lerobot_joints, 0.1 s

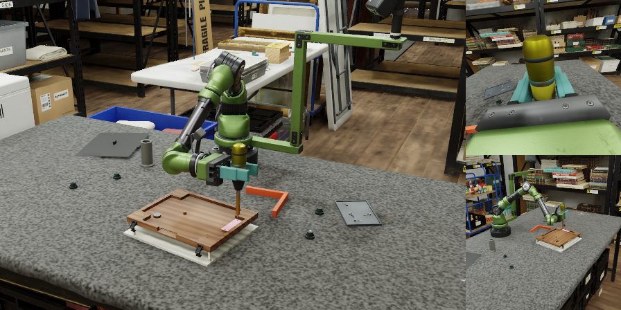R joints -26 51 -27 94 64 130 -11, 456 267 186, -1 100 4, 99 0 10, 43. Camera 1615 794 731, -84 -41 -36, -44 90 1
{"j1.pos": -25.6, "j2.pos": 51.4, "j3.pos": -27.0, "j4.pos": 94.3, "j5.pos": 63.9, "j6.pos": 129.8, "j7.pos": -11.1, "grip.pos": 46}

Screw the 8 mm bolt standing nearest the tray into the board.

{"j1.pos": -25.6, "j2.pos": 51.5, "j3.pos": -27.0, "j4.pos": 94.3, "j5.pos": 64.0, "j6.pos": 129.7, "j7.pos": -11.3, "grip.pos": 36}
